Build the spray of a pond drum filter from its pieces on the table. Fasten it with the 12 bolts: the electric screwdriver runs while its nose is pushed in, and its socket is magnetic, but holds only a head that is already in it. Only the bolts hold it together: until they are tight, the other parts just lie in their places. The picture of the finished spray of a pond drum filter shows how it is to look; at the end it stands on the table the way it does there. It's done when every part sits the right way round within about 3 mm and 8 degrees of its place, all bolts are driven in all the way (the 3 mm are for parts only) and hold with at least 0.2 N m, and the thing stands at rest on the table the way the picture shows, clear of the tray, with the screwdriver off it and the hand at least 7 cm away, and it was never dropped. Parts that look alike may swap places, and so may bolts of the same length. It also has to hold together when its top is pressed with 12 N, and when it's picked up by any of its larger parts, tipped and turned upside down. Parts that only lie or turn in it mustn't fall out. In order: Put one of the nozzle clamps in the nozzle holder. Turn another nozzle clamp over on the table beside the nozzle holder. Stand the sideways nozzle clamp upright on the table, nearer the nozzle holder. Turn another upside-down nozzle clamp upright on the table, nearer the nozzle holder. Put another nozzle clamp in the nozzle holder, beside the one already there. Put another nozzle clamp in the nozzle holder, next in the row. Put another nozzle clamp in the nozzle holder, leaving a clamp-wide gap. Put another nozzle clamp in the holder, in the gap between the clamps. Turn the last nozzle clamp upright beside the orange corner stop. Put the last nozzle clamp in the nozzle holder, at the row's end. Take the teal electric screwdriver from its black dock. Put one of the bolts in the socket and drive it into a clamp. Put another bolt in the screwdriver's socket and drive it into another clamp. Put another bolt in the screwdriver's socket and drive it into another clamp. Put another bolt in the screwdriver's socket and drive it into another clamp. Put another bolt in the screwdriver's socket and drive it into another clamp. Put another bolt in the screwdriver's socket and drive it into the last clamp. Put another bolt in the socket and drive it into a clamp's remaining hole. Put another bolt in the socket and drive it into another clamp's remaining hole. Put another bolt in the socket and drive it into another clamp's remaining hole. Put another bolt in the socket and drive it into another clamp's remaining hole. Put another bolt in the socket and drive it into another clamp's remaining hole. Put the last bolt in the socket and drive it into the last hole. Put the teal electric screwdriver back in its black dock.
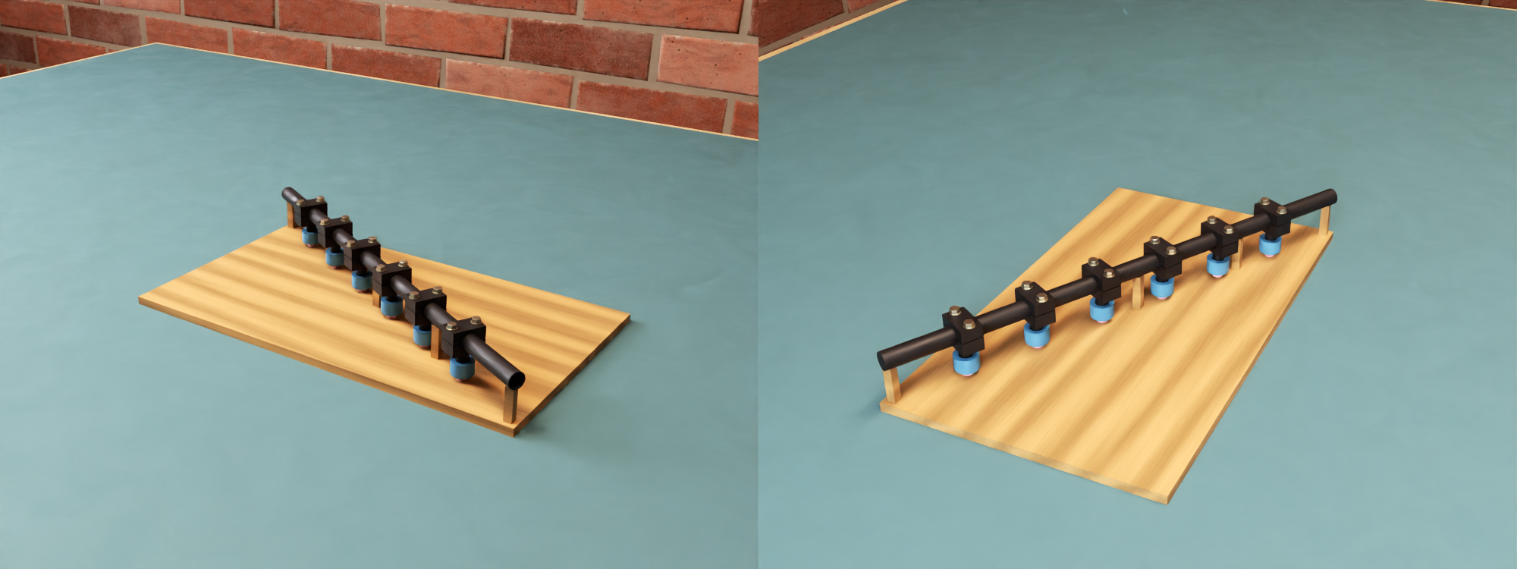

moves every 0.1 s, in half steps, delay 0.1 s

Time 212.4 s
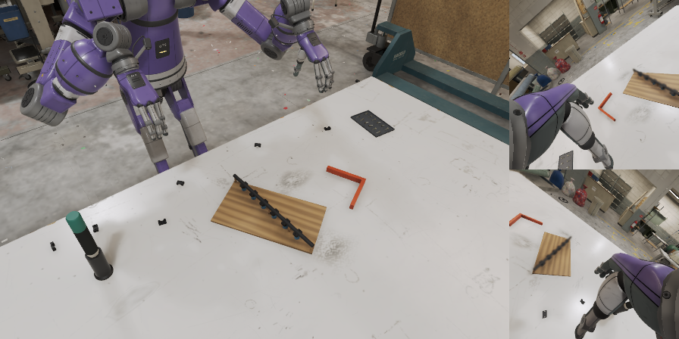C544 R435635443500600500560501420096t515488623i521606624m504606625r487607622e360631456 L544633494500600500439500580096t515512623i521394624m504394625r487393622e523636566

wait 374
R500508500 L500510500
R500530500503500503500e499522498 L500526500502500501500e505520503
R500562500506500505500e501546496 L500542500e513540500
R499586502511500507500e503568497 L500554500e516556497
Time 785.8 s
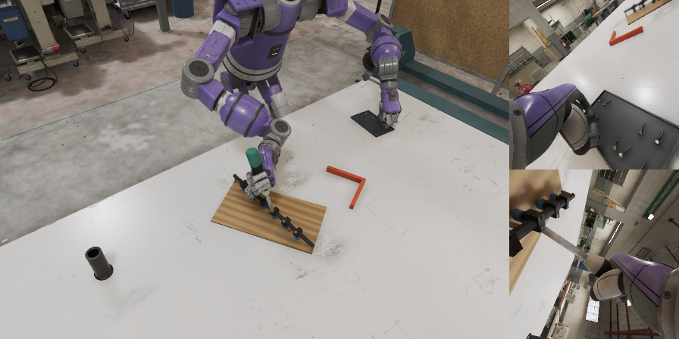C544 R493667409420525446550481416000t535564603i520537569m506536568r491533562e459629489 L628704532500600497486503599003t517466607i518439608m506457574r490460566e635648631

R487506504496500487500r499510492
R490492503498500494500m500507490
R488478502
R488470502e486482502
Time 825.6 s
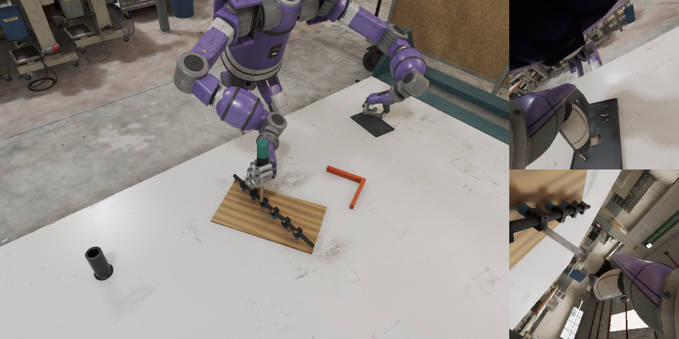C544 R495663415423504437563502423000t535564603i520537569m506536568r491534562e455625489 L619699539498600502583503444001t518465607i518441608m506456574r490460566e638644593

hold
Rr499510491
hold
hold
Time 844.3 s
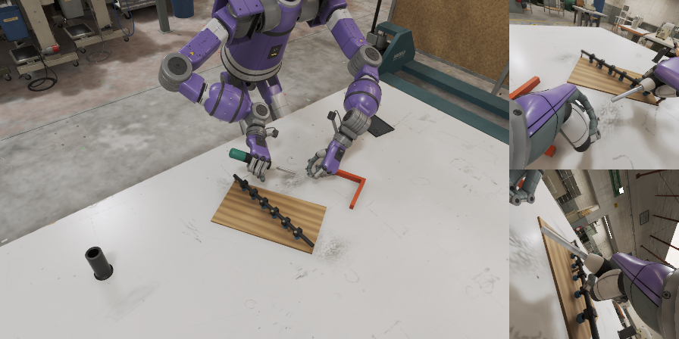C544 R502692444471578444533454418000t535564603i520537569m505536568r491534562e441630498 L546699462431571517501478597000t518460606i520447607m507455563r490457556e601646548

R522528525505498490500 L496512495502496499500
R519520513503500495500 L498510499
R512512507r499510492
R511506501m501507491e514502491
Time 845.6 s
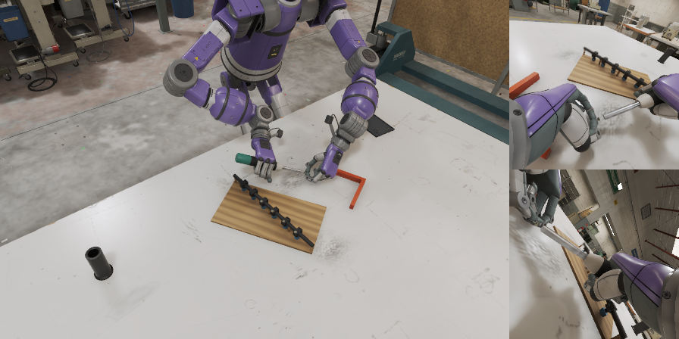C544 R508699449476581447531454417000t535564603i520537569m506536568r491534562e445634497 L545702461431570516498476597000t519460606i520447607m507455563r490457556e599647547

hold
hold
hold
hold
Rm499507491
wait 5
Rm500507491
hold
Rr498510493
hold
Rm501507491
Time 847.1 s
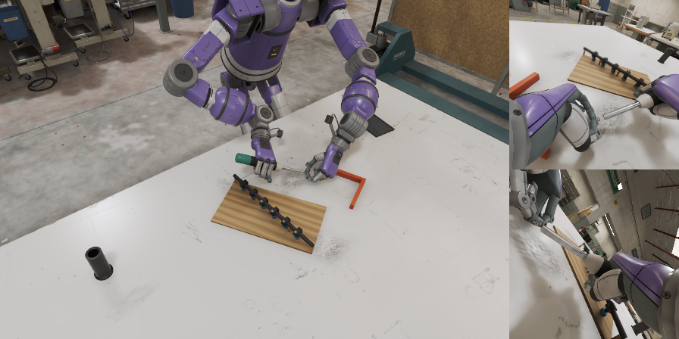C544 R508699449476581447531454417000t535564603i520537569m505536568r490534562e445634497 L545702461431570516498476597000t519460606i520447607m507455563r490457556e599646547

Rr499510492
hold
Rm500507490
hold
Rr500510492
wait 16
Rr499510491
hold
hold
Ri501509488
Li500504498
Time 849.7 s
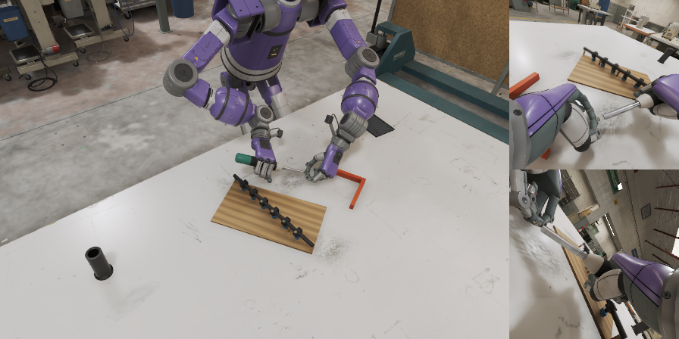C544 R508699449476581447531454417000t535564603i520537568m506536568r491533562e445634497 L545702461431570516498476597000t519460606i520447607m507455563r490457556e599646547

L496500501t501496498i500503498
L492498500t501497498
L491494499
Rr499510492 L491494499t500497498m500500501r500501501
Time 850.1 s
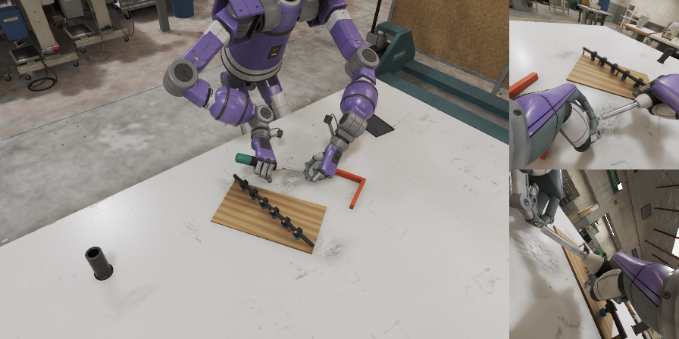C544 R508699449476581447531454417000t535564603i520537568m506536568r491533562e445634497 L544701461431570516498476597000t519460606i519447607m507455563r490457556e599646547

L492496500i500502499
L492496500r500501502
Lt500498499m500500501
L496498499
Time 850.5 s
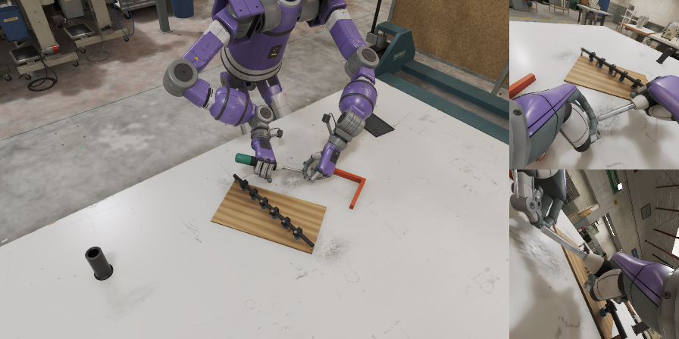C544 R508699449476581447531454417000t535564603i520537568m506536568r491533562e445634497 L542700461431570516498476597000t519460606i519447607m507455564r490458557e598646547

R500498500501500502500 Lm500501501
L498498501499500498500
Lm500500501
L500498500501500496500
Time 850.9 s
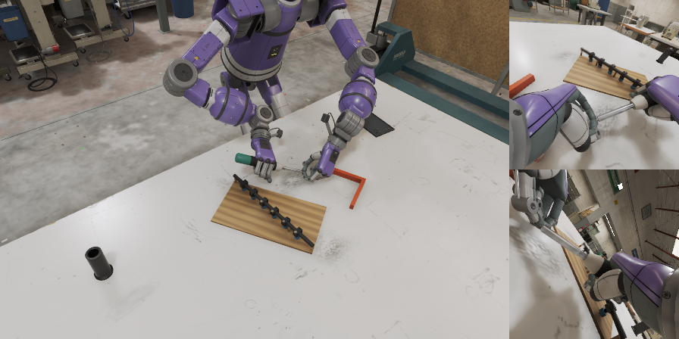C544 R507698448476581447531454417000t535564603i520537568m506536568r491533562e445634497 L542700461431571516498476597000t518460606i519447607m507456565r490458558e598646546

L500498500501502491500r500500501
Ri502509488 L500498500501504483500
Rm499507491 L498496501500504479500
L498496499500504481500
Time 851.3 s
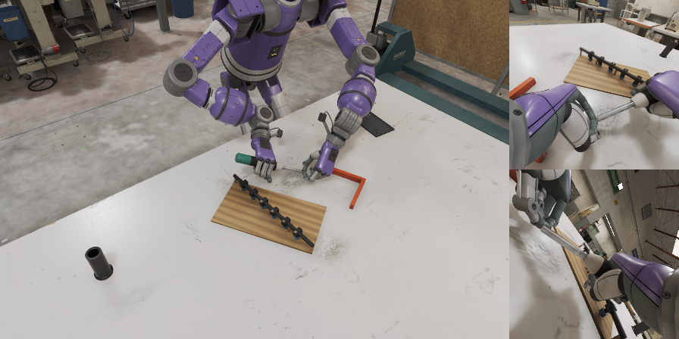C544 R507699448476581447531454417000t535564603i520537568m506536568r491533562e445634497 L542700461438577517497476597000t518460606i519447607m507456566r490458559e598644545

L499498498500502487500
hold
R502500501
Rm500507491
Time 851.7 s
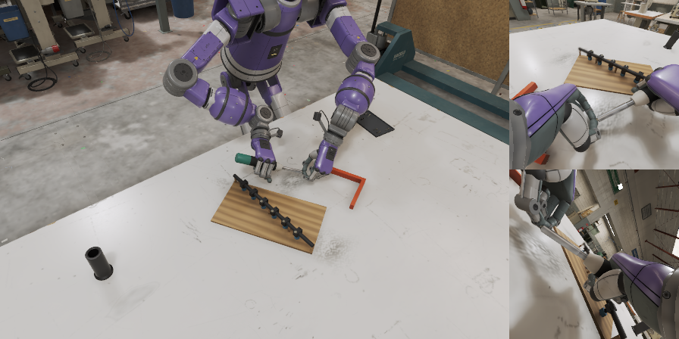C544 R507699448476581447531454417000t535564603i520537568m505536568r491533562e445634497 L543700460444581518497476597000t518460606i519447607m507456566r490458559e597641544

hold
Ri501509488 L498498501501500498500t501496498i501504497
L496496501501500491500t501494497i501506496m500500499r500500499
Rr499510493 L492494500501500489500m500500498r500499498
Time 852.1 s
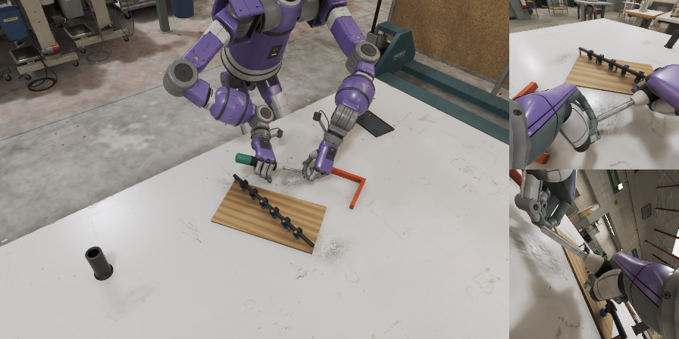C544 R508699449476581447531454417000t535564603i520537568m505536568r491533562e445634497 L543700460445582518496476597000t518460606i519447607m507456566r490458559e597640543

Rm501507491 L490494501
L489492499m500499498r500499498
Rr499510492 L487492500
L485492498
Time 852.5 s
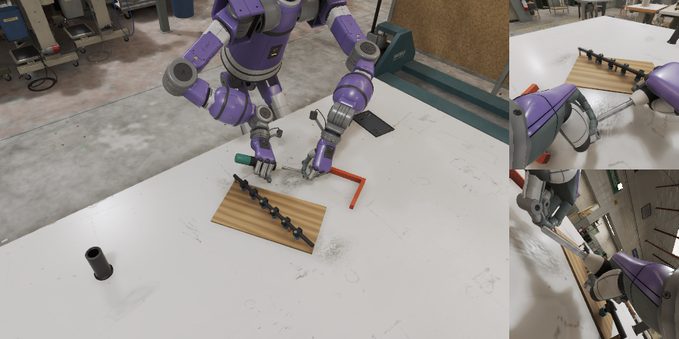C544 R507698448477581447531454417000t535564603i520537569m506536568r490534562e444634497 L542699460449584518495476597000t518460606i519447607m507455563r490457556e597638542

L485494500
L487494500t502494497
hold
Rm500507490
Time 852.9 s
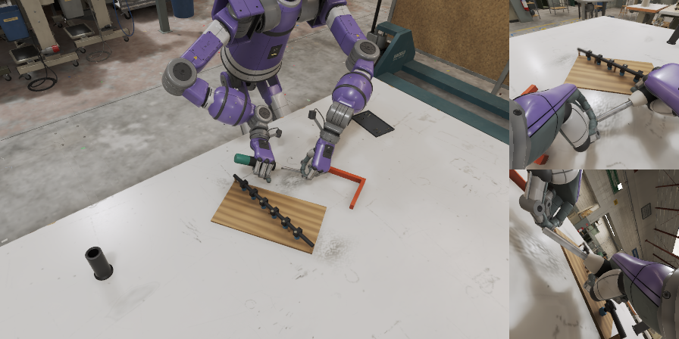C544 R507699448477581447531454417000t535564603i520537569m506536568r490534562e444633498 L541699460449584518495476597000t518459606i519446607m507455563r490457556e597638542

L490500501500502500500i501507496
hold
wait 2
L494500502500500500500t502495497i501506496
L501502502501500498500t502496498i501506497
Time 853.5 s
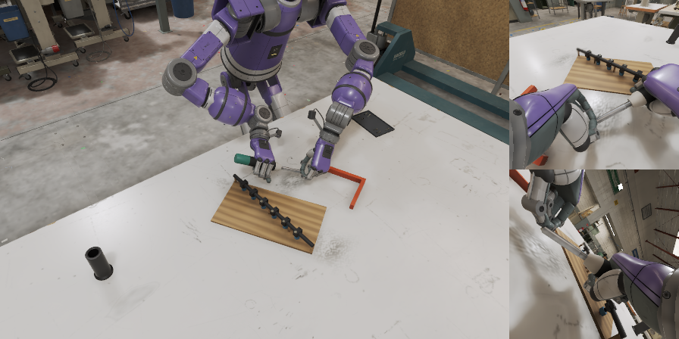C544 R507699448477581447531454417000t535564603i520537569m506536568r490534562e444633497 L541699460449584519495476597000t517459606i519446607m507455563r490457556e596638542

L504504501501500496500i501505497
R504498501 L506504500501500496500
L506502500501500496500t502497498
L504500501500498494500
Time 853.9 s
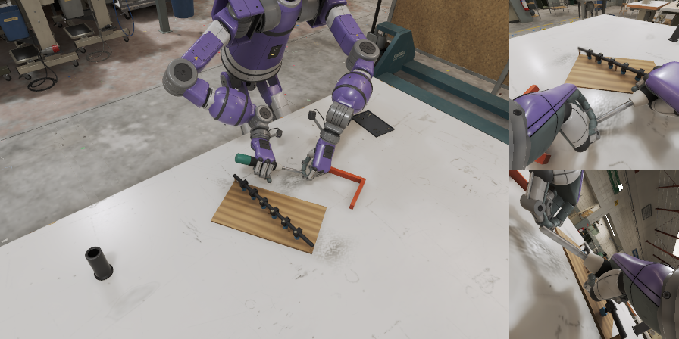C544 R507699449476581447532454417000t535564603i520537569m506536568r490534562e445634497 L542700460451585519494475597000t518460606i519447607m507455563r490457556e596638542

Rr500510491 Lt501497499i501504498m500500501
L502498499501500498500r500501501
Lm500501501
L500500500
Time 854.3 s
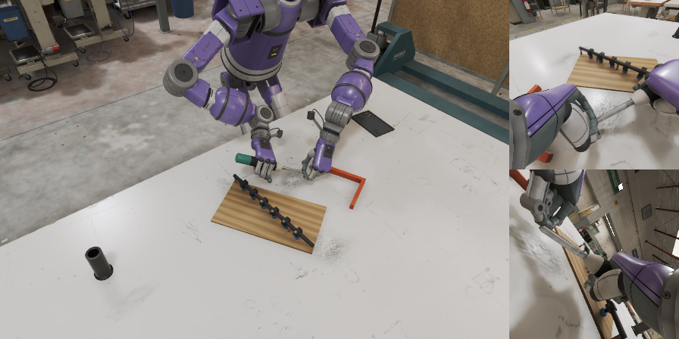C544 R508699449476581447531454417000t535564603i520537568m506536568r491533562e445634497 L543700460453586519493475597000t519460606i519447607m507455563r490457556e596637542

Rr499510492
hold
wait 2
L498498501t500495497i501506496
L496498501r500499499
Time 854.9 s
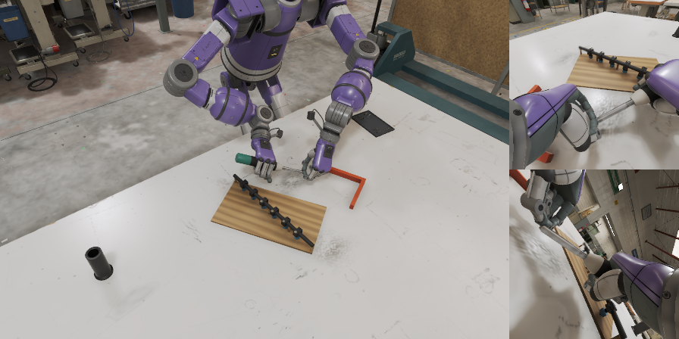C544 R508699449476581447531454417000t535564603i520537568m506536568r491533562e445634497 L543700460453586519493475597000t519460607i519447608m507456564r490458557e596637541

L494496502t500494497m500499499
Rm499507491 L492496500t501494497
Rr499510492 L489496499
L487494500e496490495
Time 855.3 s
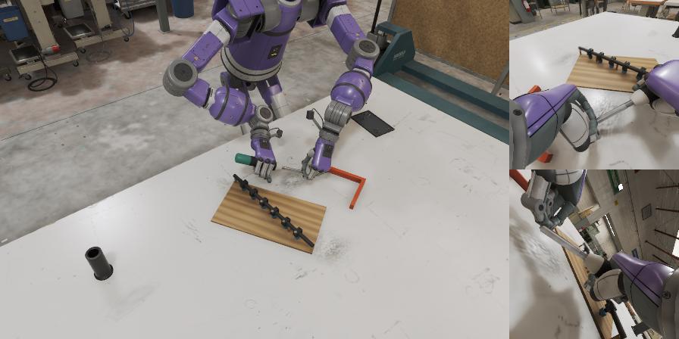C544 R507699449476581447532454417000t535564603i520537568m505536568r491534562e445634497 L542699460453586519493475596000t518460607i519447608m507455563r490457556e596637541

L487494500
L487494500
Rm500507491
hold
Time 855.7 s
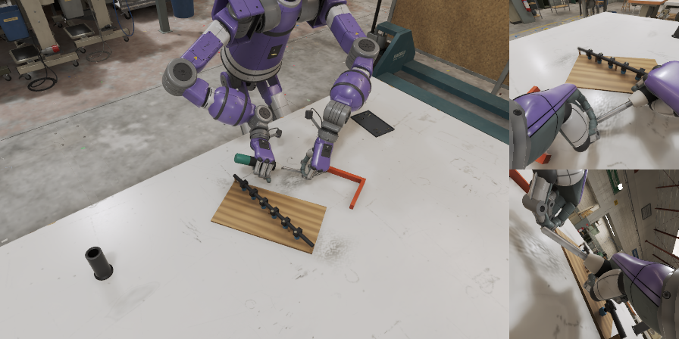C544 R507699448477581447531454417000t535564603i520537568m505536568r491534562e444633497 L541699460453586519493475596000t517460607i519447608m507455563r490457556e595635541

hold
Rm501507491
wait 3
L492498500500500500500t502495497
L496502501501496498500t502495498
L501504502501494496500t502496498i501505497e498504501
L503504503503494495500
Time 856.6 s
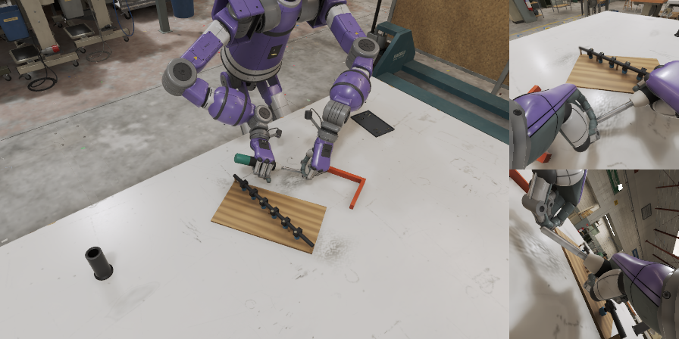C544 R507699448477581447531454417000t535564603i520537569m506536568r491534562e444633498 L542699460454587519490474596000t517460607i519447608m507455563r490457556e595635541

L505504503503492495500
L502502501503492495500t502497498i501504497e498502499
L500500500503492495500m500501501r500501501
L500498500
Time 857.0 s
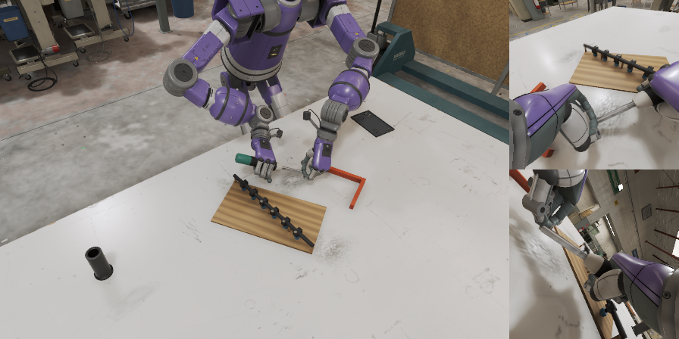C544 R507699449476581446532454417000t535564603i520537569m506536568r491534562e445634497 L543700461456588518484473595000t519460607i519447607m507455563r490457556e595636541

hold
L501498502
L499500504
Li500504498
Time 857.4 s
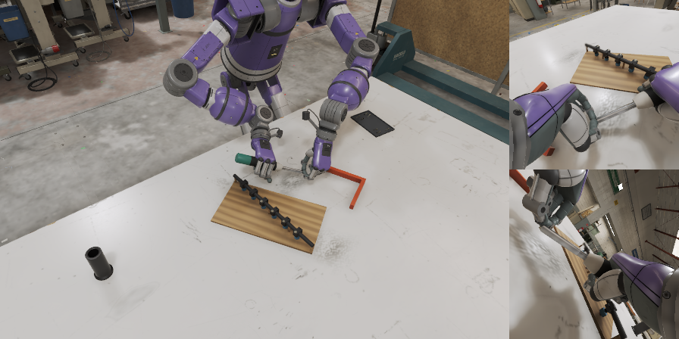C544 R507699449476581447531454417000t535564603i520537569m506536568r491534562e445634497 L543699461457588517483473595000t519460606i520447607m507456564r490458557e595635541

Rm500507490 L496502501
L498504499
L498504499t500497499
L498502499
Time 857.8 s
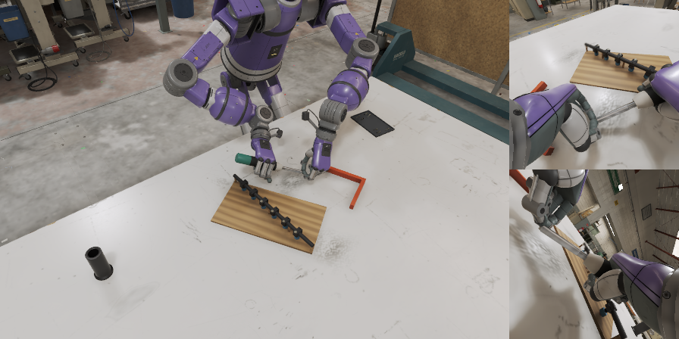C544 R507699449476581447532454417000t535564603i520537569m506536568r491534562e445634497 L543700461457588517483473595000t519460606i519447607m507456564r490458557e595636541

L499500496
L501498498
L502496499
hold
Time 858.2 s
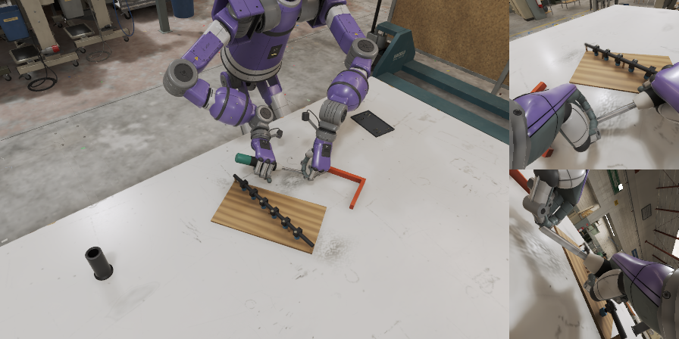C544 R507699448476581446532454417000t535564603i520537569m506536568r491534562e445634497 L543700460456588518483473595000t518460607i519447607m507456564r490458557e594636541

L501496502
Rm499507491 L499498502
L498502501
hold
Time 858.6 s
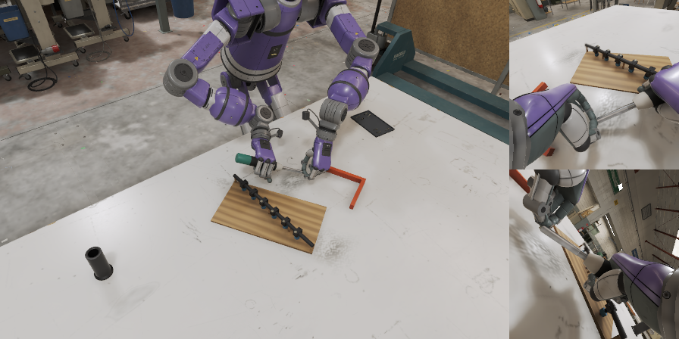C544 R508699449476581447531454417000t535564603i520537569m505536568r491534562e445634497 L543699461457588517483473595000t518460607i519447607m507456564r490458557e595636541

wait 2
Rm500507491
hold
Lt501495497i501506496
L496498501t501494497
Rm501507491 L494496502m500499499r500499499
L492496500
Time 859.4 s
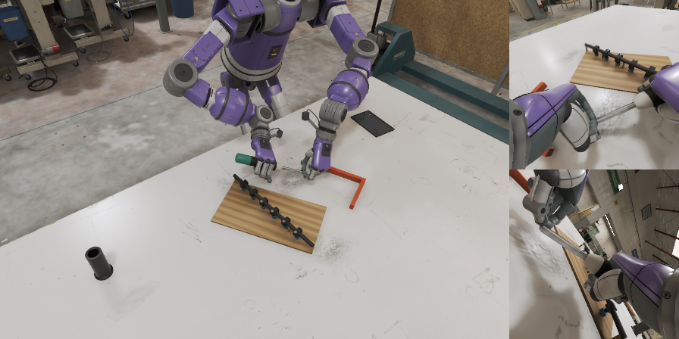C544 R507699448476581447531454417000t535564603i520537569m505536568r491534562e445634497 L542700461457588517483473595000t518460607i519447607m507456564r490458557e595636541

L489494499
L487494500
L487494500
Ri502509489 L487494500
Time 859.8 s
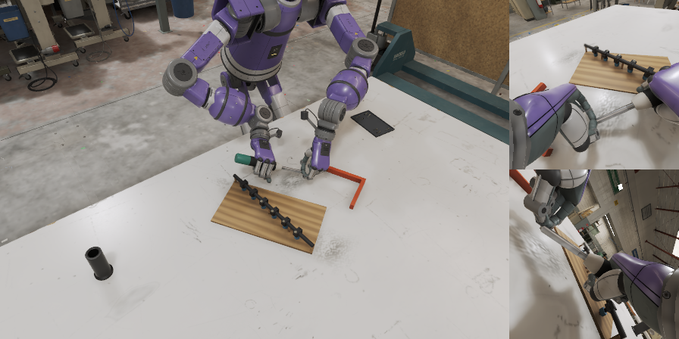C544 R507699448476581447531454417000t535564603i520537569m506536568r491534562e444634497 L542699461457588518482473595000t517460607i519447607m507455563r490457556e594635540

L487494500t503494497
hold
hold
hold
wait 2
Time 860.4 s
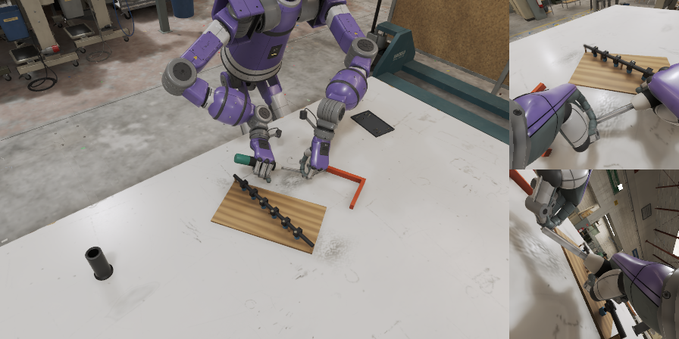C544 R507699448477581447531454417000t535564603i520537569m506536568r491534562e444633498 L541699460457588518482473595000t517460607i519447607m507455563r490457556e594635540

Ri501509488m500507490
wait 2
L492498500501502502500t503495497
L498502501497508505500i501506496
L502506499495514510500t503496498i501505497
L506506498491516513500
L506506498491516513500
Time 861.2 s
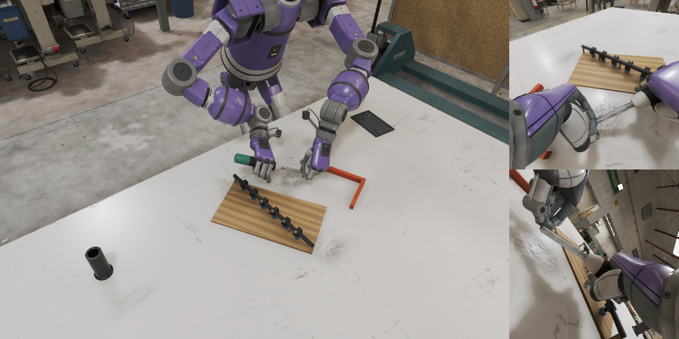C544 R507699448477581447532454417000t535564603i520537569m506536568r491534562e444633497 L542699460455587518488474596000t517460606i519447607m507455563r490457556e595637541

L504504499493516512500t502496498i501504497
L502504499495514512500i501504498m500501501r500501501
L500500500496508507500
L500498500
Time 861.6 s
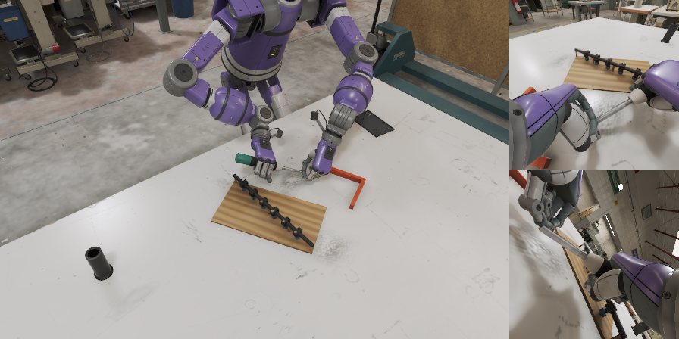C544 R507699449476581447532454417000t535564603i520537569m506536568r491534562e445634497 L542700460449584520501478597000t518460607i519447607m507455563r490457556e595641543

L501498502
L499500504
hold
L499502502
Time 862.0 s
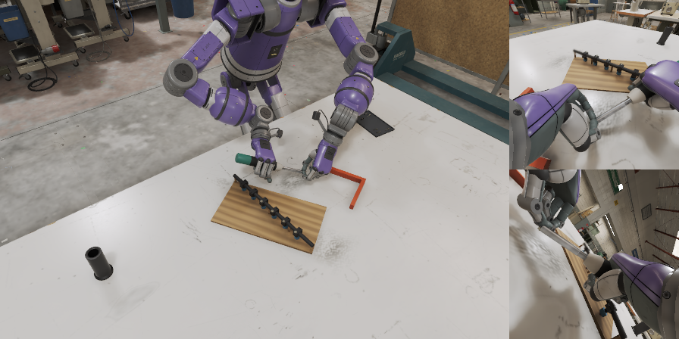C544 R508699449476581447532454417000t535564603i520537569m506536568r491534562e445634497 L542700461448583520503479598000t518460607i519447607m507456564r490458557e596641543

Rm499507491 L498504501
L498504499
L499502496
L499500496
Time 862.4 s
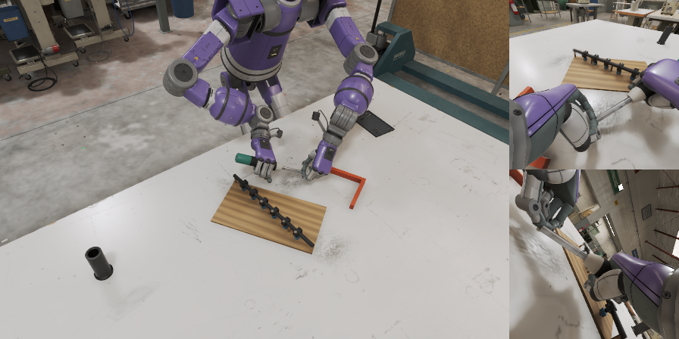C544 R507699449476581446532454417000t535564603i520537569m505536568r491534562e445634497 L542700461448583520502478598000t518460607i519447607m507456564r490458557e596642543

Rm500507491 L501498498
L502496499
hold
L501496502
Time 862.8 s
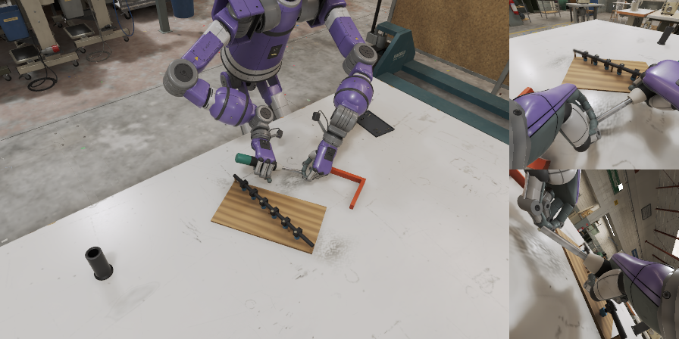C544 R507699448476581447531454417000t535564603i520537569m505536568r491534562e445634497 L542700460448583520503478598000t519460607i519447607m507456564r490458557e595642543

L501498502
Rm501507491 L498502501
L498502501
hold
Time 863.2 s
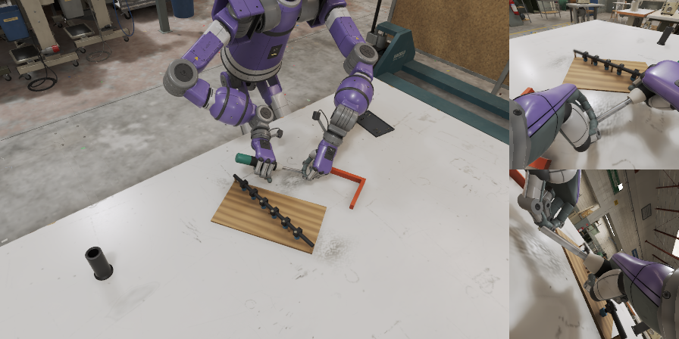C544 R508699449476581447531454417000t535564603i520537569m505536568r491534562e445634497 L542700460448583520502479598000t518460607i519447607m507456564r490458557e596641543

hold
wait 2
Lt501494497i501506496
L496498501
L494496500m500499499r500499499
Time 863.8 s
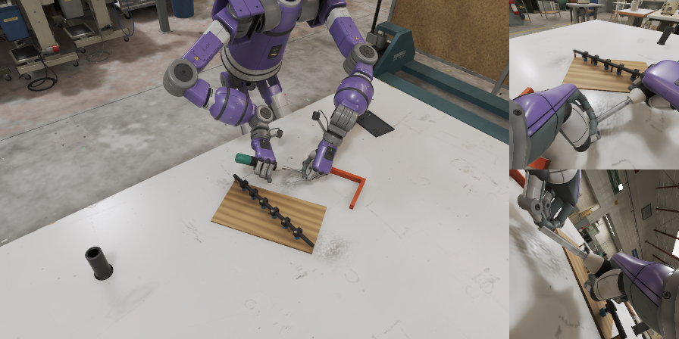C544 R507699449476581447532454417000t535564603i520537569m506536568r491534562e445634497 L542700460448583520502478598000t518460607i519447607m507456564r490458557e596642543

Rm500507490 L492496500
L490494501
L487494500
L485494500
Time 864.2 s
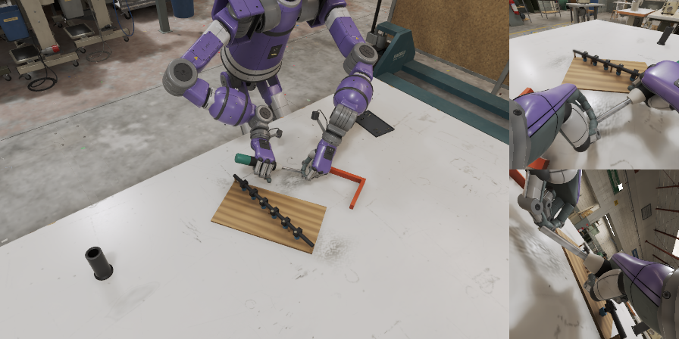C544 R507699448476581447532454417000t535564603i520537569m506536568r491534562e444634497 L542700460448583520502478598000t518460607i519447607m507455563r490457556e596641543

L485494500500502500500
hold
Rm500507491 L489496499
hold
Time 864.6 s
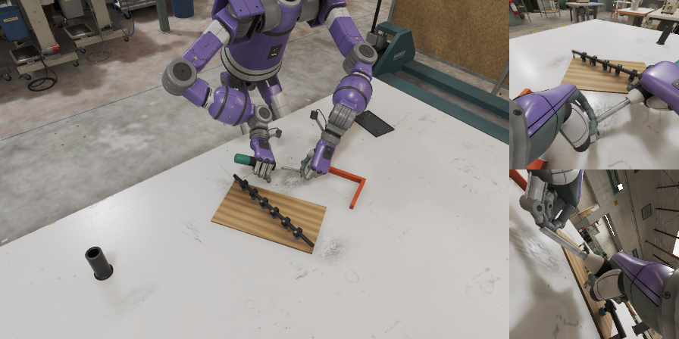C544 R507699448477581447531454417000t535564603i520537569m506536568r491534562e444633498 L541699460449583520502478598000t518460607i519447607m507455563r490457556e595641543

hold
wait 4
L496498501
L501502502
L504504501
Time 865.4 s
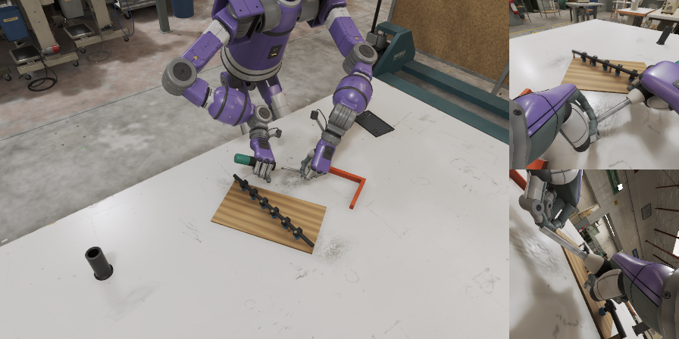C544 R507699448477581447531454417000t535564603i520537569m505536568r491534562e444633498 L541699460449583520502478598000t518460607i519447607m507455563r490457556e595641543

L506504500
L508506500
L511506501
L511506501i501505497
